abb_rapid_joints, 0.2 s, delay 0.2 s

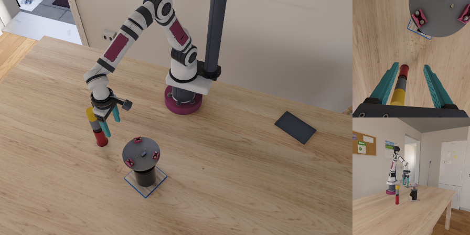R joints 21 19 99 -20 74 51, 357 -137 217, -1 1 -100, 100 -5 -1, 56. Camera 844 283 1118, -54 -20 -82, -34 94 -1
MoveAbsJ [21.3,18.5,99.4,-20.1,73.9,50.7], vmax, fine, tool0;
g_MoveTo 55.6;

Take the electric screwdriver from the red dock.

MoveAbsJ [14.9,14.2,117.0,-45.1,53.8,77.0], vmax, fine, tool0;
